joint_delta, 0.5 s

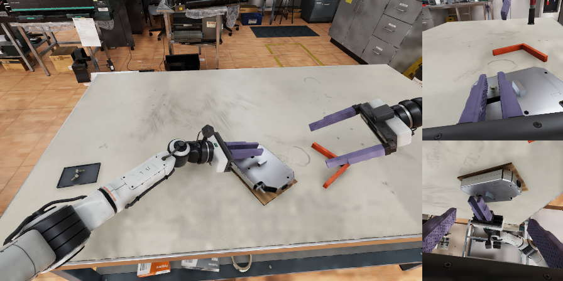R joints 56 37 -24 43 98 -104 87, 557 -282 909, -1 85 -53, -100 -1 0, 128. L joints 44 9 -55 57 -67 33 -76, 608 -123 824, 35 -90 -26, -93 -37 6, 19. Torso joints 337. Base. Camera 151 4 1309, 71 3 -70, 4 -100 0

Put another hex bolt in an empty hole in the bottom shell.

L533536463570471475600500 B500500500
